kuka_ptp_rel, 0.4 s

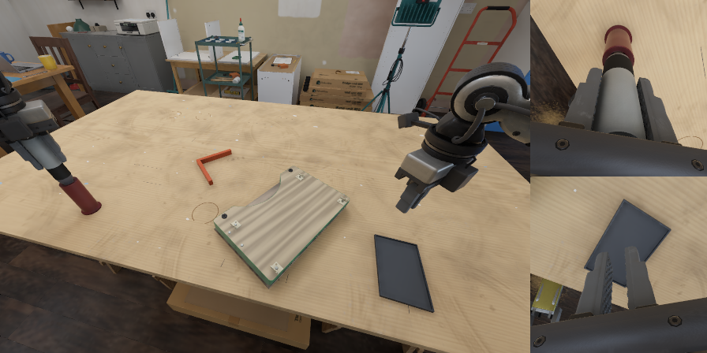R joints 82 59 -73 114 -90 100 24, 400 -250 159, 0 0 -100, 51 -86 0, 14. L joints 97 68 -91 66 -90 96 42, 464 527 173, 1 1 -100, 71 -71 0, 32. Torso joints 340. Base. Head 4 42. Camera 124 6 460, 74 5 -67, 7 -100 0

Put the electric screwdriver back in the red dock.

R: PTP_REL {A1 0.01, A2 -0.07, A3 -0.01, A4 -0.05, A5 -0.01, A6 0.02, A7 0.01}
R: GRIP(13.3)
L: PTP_REL {A1 -0.30, A2 -0.04, A3 -0.04, A4 -0.22, A5 0.04, A6 -0.31, A7 -0.19}
L: GRIP(61.9)
